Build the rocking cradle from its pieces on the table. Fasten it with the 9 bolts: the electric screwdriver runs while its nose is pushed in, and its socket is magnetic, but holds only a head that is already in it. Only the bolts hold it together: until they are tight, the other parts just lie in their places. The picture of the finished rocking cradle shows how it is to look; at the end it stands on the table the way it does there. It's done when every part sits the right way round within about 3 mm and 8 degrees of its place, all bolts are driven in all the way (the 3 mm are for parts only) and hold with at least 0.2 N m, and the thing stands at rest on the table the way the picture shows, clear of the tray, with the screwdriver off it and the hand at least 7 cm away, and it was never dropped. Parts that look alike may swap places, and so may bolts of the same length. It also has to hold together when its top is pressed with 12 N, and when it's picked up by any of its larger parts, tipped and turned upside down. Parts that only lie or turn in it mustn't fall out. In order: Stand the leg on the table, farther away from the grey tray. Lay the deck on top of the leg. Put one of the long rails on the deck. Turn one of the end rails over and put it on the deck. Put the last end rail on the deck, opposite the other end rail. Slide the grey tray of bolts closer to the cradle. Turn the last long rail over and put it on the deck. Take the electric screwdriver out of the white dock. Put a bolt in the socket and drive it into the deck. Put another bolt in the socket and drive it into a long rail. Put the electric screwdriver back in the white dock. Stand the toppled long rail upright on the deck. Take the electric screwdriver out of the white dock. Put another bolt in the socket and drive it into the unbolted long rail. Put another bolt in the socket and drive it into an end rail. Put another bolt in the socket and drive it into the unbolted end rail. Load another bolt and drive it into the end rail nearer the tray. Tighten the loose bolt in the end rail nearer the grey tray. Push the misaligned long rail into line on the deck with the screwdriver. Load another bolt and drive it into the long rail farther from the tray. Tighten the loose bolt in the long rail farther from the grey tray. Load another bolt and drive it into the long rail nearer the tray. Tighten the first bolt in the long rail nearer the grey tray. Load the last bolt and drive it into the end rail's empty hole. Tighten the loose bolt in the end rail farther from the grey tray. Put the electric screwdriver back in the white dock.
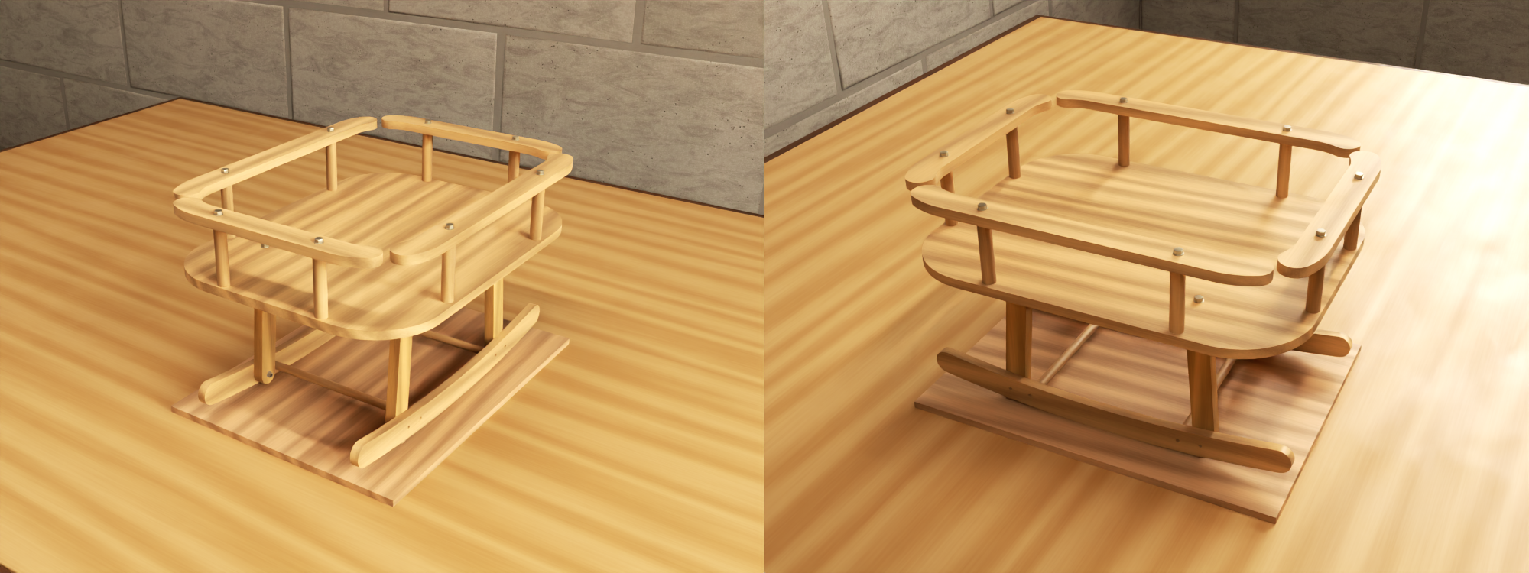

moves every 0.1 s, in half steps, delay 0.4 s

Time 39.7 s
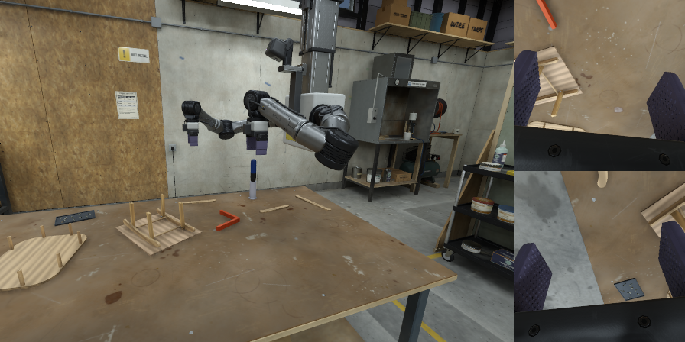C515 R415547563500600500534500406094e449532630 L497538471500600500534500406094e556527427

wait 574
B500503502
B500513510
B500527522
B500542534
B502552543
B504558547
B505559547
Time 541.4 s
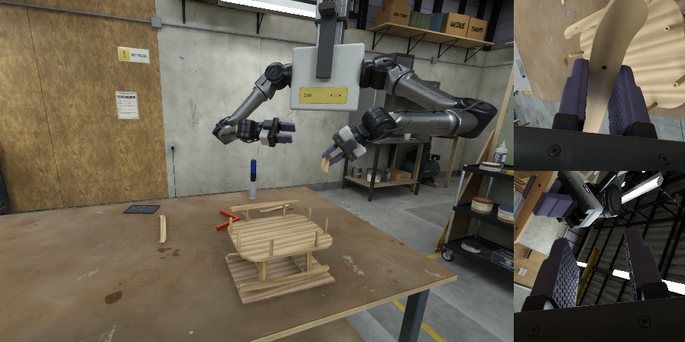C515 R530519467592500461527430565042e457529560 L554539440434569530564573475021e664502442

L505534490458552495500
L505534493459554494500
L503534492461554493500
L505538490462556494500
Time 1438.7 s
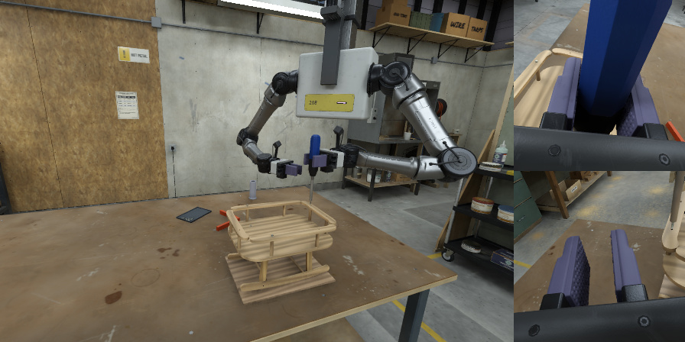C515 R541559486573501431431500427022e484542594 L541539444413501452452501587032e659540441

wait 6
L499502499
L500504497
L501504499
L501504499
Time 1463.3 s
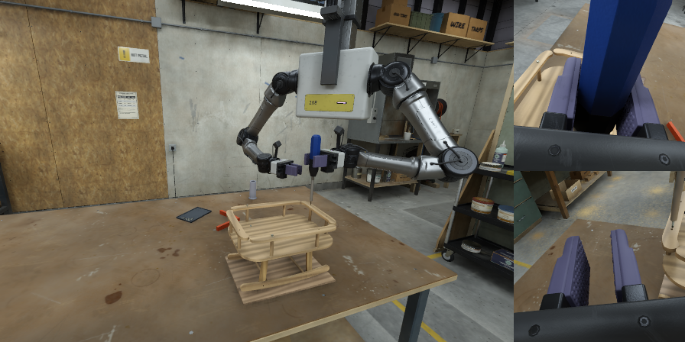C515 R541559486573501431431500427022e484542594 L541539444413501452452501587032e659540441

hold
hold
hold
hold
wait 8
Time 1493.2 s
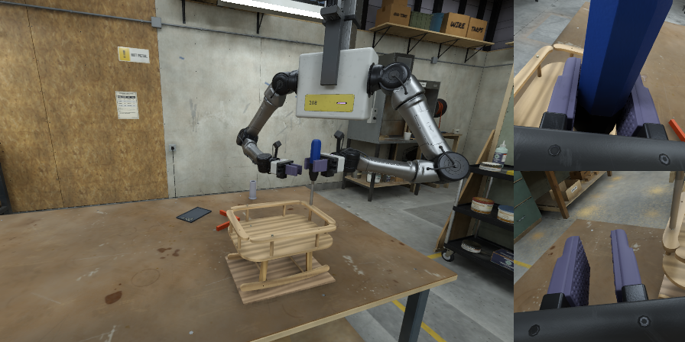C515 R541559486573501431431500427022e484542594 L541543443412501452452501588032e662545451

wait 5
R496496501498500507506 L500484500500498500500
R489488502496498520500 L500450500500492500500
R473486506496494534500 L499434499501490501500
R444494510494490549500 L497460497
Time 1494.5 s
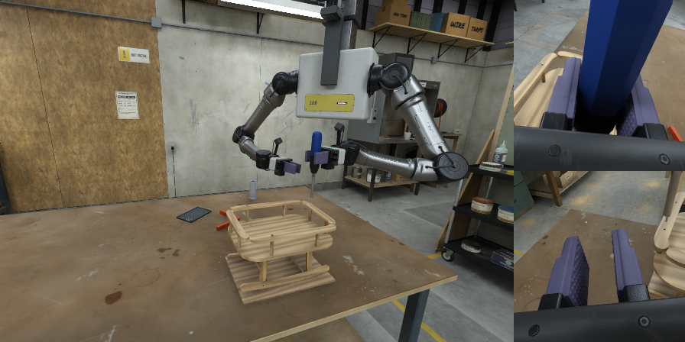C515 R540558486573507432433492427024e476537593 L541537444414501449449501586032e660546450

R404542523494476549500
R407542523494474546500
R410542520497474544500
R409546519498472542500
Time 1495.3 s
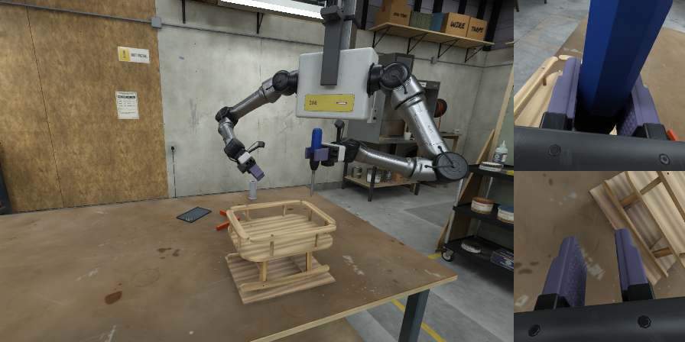C515 R500570496564559451487445417028e455513593 L541534443415501447447500585032e659546449

R414546519503466536500
R414550519504464534500
R413554520504464531500e493506471
R411556519506464530500
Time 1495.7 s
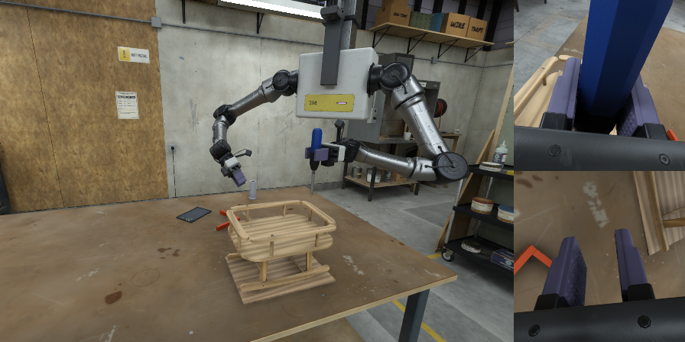C515 R481580500555576464522445419028e453511590 L541534443415501447447500585032e659546449

R409556519507462529500
R413556520507460529500
R417558522510458529500
R418562521513458526500
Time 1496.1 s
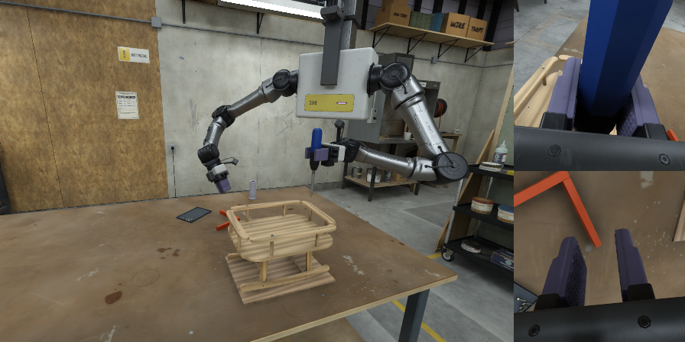C515 R462591504542588479555457429028e451512585 L541534443415501447447500585032e659546449

R420564516515456525500
R427566515516454526500
R441562513516456523500
R463552510515464516500
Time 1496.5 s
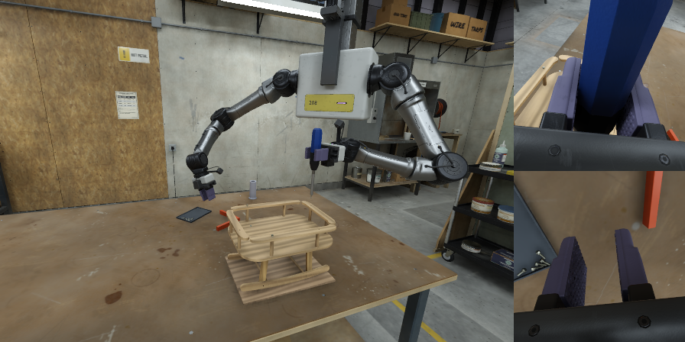C515 R443603509527596495581475447028e451516578 L541534443415501447447500585032e659546449

R481534503511478512500
R494516500505490506500
hold
hold
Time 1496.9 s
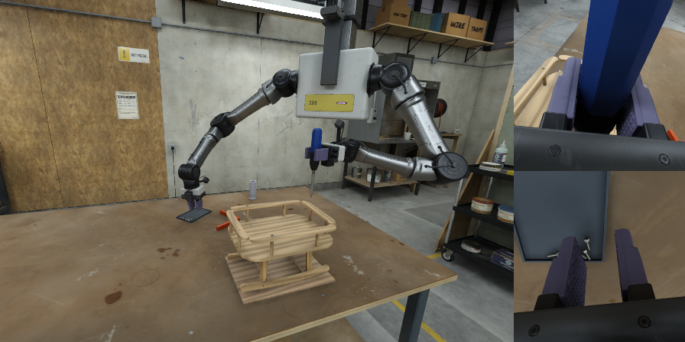C515 R427616513509599512597494475028e453523566 L541534443415501447447500585032e659546449

hold
hold
hold
hold
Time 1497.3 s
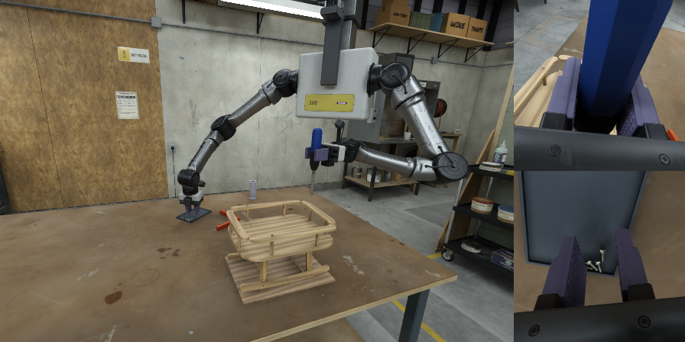C515 R425621514503598518599500486028e455525561 L541534443415501447447500585032e659545449

hold
hold
hold
hold
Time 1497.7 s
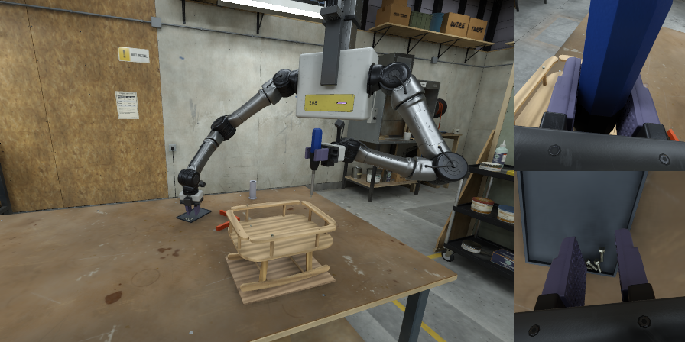C515 R425621514503598517599500485028e455525561 L541534443415501447447500585032e659545449

hold
hold
hold
hold
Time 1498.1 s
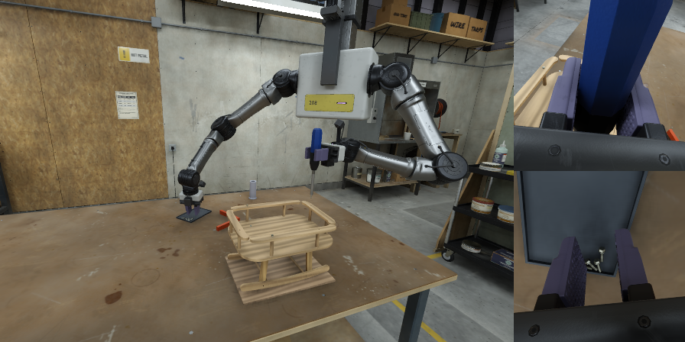C515 R425621514503598517599500485028e455525561 L541534443415501447447500585032e659545449

hold
hold
hold
hold
hold
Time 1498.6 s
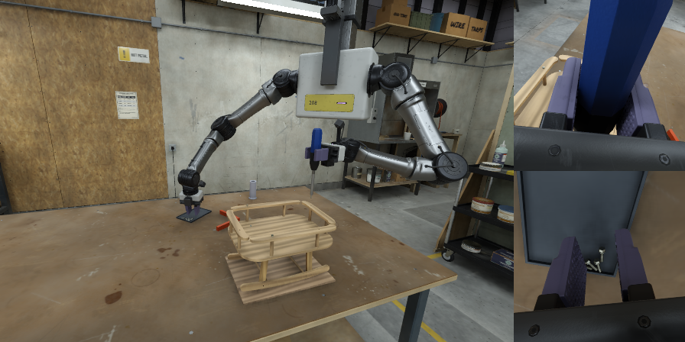C515 R425621514503598517599500485028e455525561 L541534443415501447447500585032e659545449

hold
hold
hold
hold
hold
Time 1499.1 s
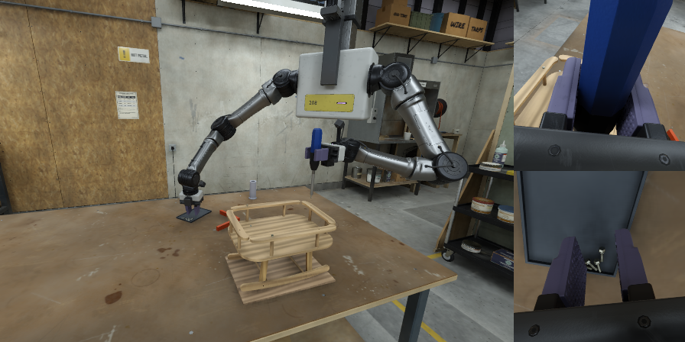C515 R425621514503598517599500485028e455525561 L541534443415501447447500585032e659545449

hold
hold
hold
hold
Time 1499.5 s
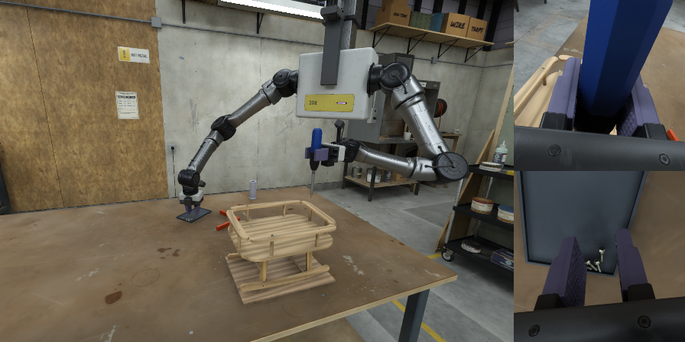C515 R425621514503598517599500485028e455525561 L541534443415501447447500585032e659545449

hold
hold
hold
hold
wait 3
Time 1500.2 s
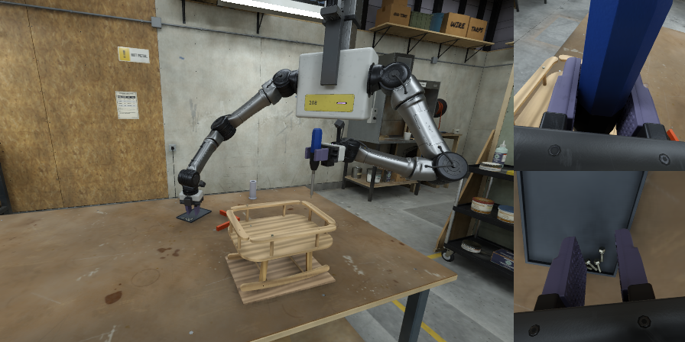C515 R425621514503598517599500485028e455525561 L541534443415501447447500585032e659545449

hold
hold
hold
hold
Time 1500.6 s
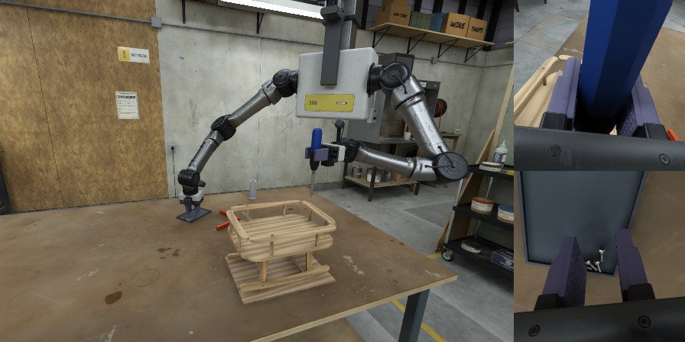C515 R425621514503598517599500485028e455525561 L541534443415501447447500585032e659545449

hold
hold
hold
hold
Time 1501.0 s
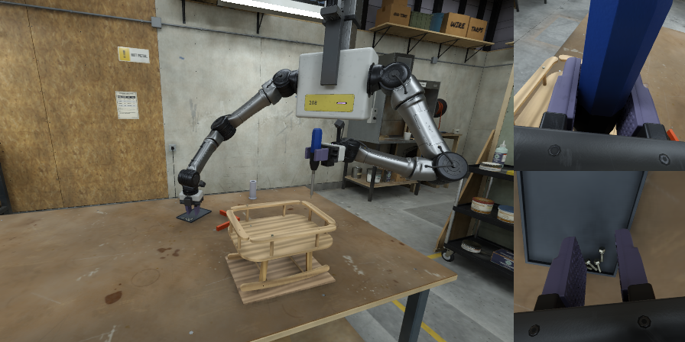C515 R425621514503598517599500485028e455525561 L541534443415501447447500585032e659545449

hold
hold
hold
hold
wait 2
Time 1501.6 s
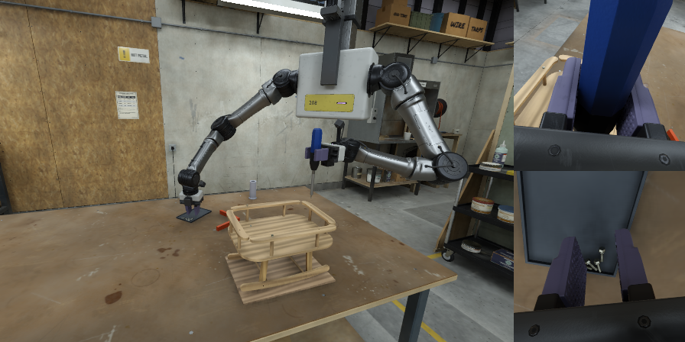C515 R425621514503598517599500485028e455525561 L541534443415501447447500585032e659545449

hold
hold
hold
hold
hold
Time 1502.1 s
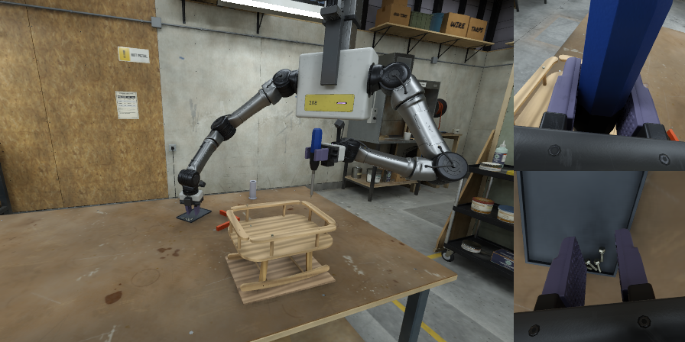C515 R425621514503598517599500485028e455525561 L541534443415501447447500585032e659545449

hold
hold
hold
hold
hold
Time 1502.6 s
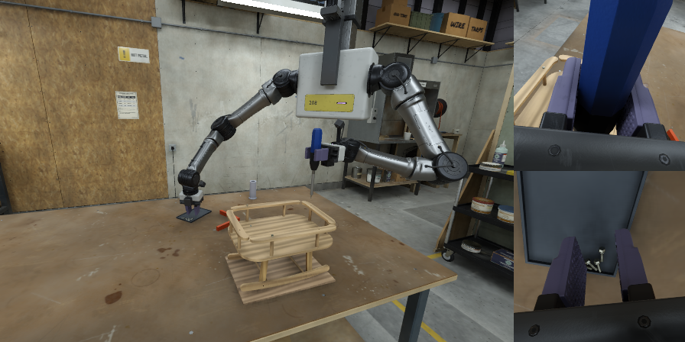C515 R425621514503598517599500485028e455525561 L541534443415501447447500585032e659545449

hold
hold
hold
hold
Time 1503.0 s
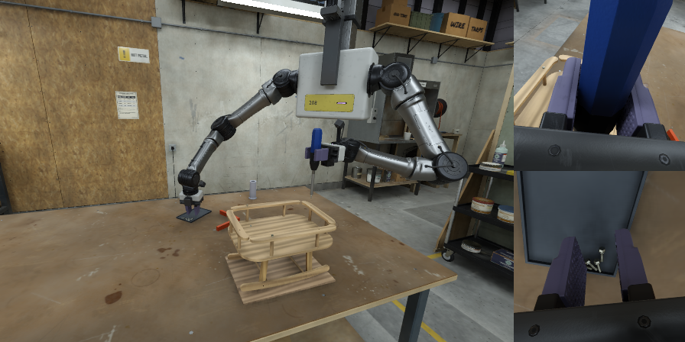C515 R425621514503598517599500485028e455525561 L541534443415501447447500585032e659545449

hold
hold
hold
hold
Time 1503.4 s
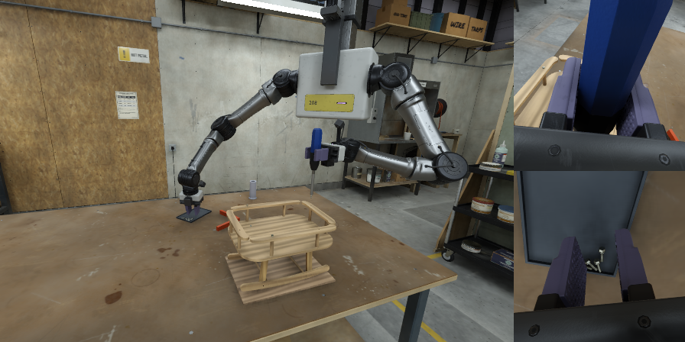C515 R425621514503598517599500485028e455525561 L541534443415501447447500585032e659545449

hold
hold
hold
hold
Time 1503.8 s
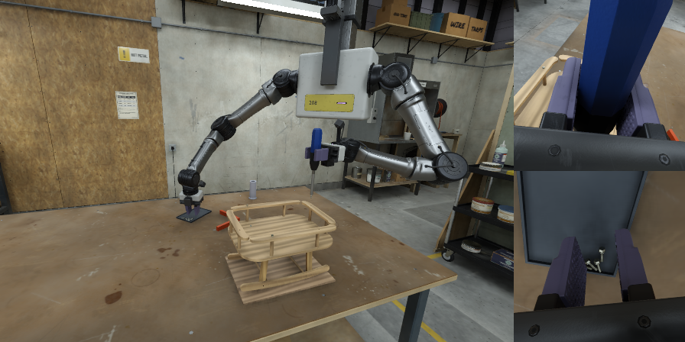C515 R425621514503598517599500485028e455525561 L541534443415501447447500585032e659545449

hold
hold
hold
hold
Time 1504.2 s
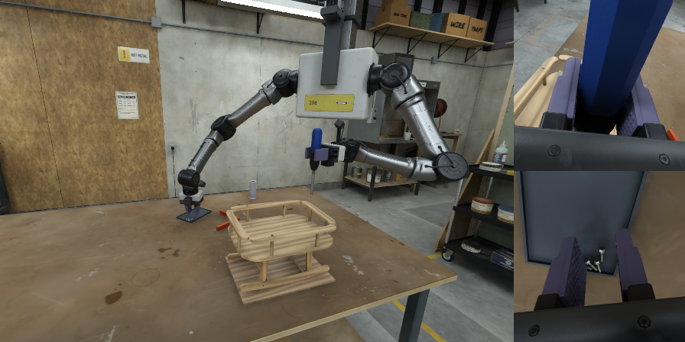C515 R425621514503598517599500485028e455525561 L541534443415501447447500585032e659545449

hold
hold
hold
hold
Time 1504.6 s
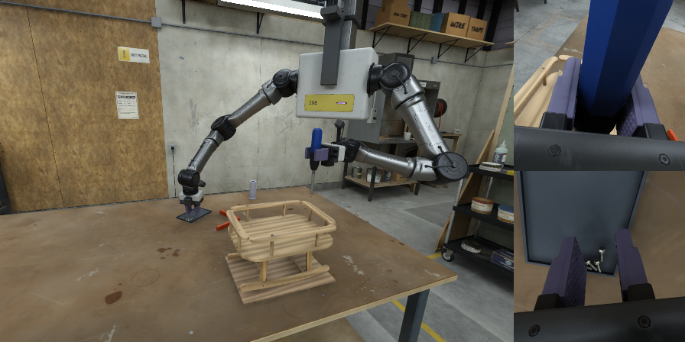C515 R425621514503598517599500485028e455525561 L541534443415501447447500585032e659545449

hold
hold
hold
hold
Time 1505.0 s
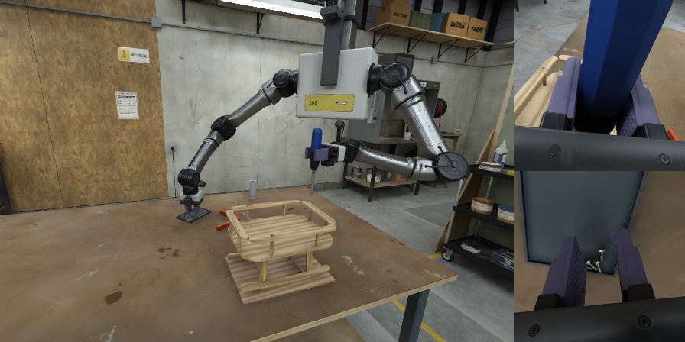C515 R425621514503598517599500485028e455525561 L541534443415501447447500585032e659545449

hold
hold
hold
R499500499500500500497
